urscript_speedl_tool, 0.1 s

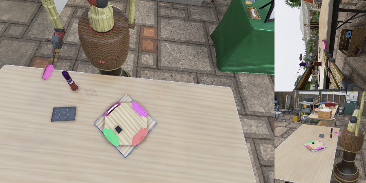R -583 924 733, 3 7 -100, -7 99 7, 24. Base. Camera 959, 7 89 45, 100 -8 0

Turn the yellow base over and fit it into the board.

speedl(in_tool([-0.004, 0.065, 0.010, 0.19, 0.32, 0.01]), a=5)
rq_move(209)
set_base([0.000, 0.000, 0.00])
